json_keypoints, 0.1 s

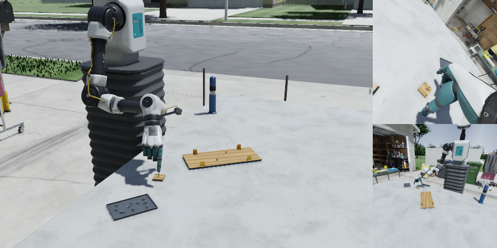R 395 -428 68, 1 0 -100, 51 -86 0, 71, tips 15 -12 123, 15 106 123, 6 43 74, -10 41 66, -21 39 59. Base. Camera 1028 -1511 692, -40 84 -35, 91 42 -1
{"arm": {"points": [394.2, -428.3, 188.0, 371.6, -388.6, 68.1, 418.1, -467.0, 68.0], "thumb": [15.0, -11.6, 123.2], "index": [14.7, 105.6, 123.5], "middle": [6.3, 43.5, 74.4], "ring": [-9.8, 40.6, 66.3], "little": [-21.4, 39.2, 59.5]}, "base": [0.0, 0.0, 0.000]}

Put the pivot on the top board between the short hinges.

{"arm": {"points": [393.9, -428.4, 188.1, 371.4, -388.8, 68.1, 417.8, -466.9, 68.0], "thumb": [15.0, -11.1, 123.6], "index": [14.7, 103.8, 124.4], "middle": [6.3, 43.4, 74.4], "ring": [-9.8, 40.3, 66.0], "little": [-21.4, 39.6, 59.3]}, "base": [-0.1, 0.1, 0.000]}
